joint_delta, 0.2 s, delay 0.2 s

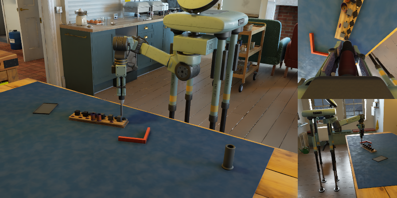R joints 96 103 -71 119 -69 100 -100, 552 -218 179, 0 0 -100, -80 -60 0, 30. Torso joints 598. Base. Camera 1690 650 707, -79 -49 -37, -53 85 2

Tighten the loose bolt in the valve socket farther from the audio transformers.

R506510493503505488446470 B500500500
